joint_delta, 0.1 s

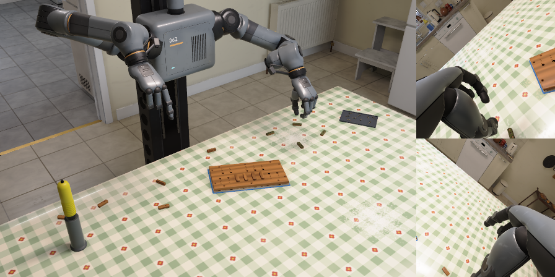R joints 46 122 -31 128 101 -56 37, 504 -360 346, 0 0 -100, 100 0 0, 71, tips 17 -13 122, 29 105 124, 6 44 75, -13 40 67. L joints 27 59 -30 126 41 -79 48, 558 199 154, 0 0 -100, -99 12 0, 11, tips 18 -26 122, 25 -63 112, 6 -44 69, -13 -40 61. Torso joints 588. Base. Camera 1477 -869 950, -68 48 -55, 59 81 -2

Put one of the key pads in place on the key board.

R500499501499500499500501t500500500i500500500m500500500r500500501 L437515487489465574484517t499511487i501486497m500499505r500500504 B500500500
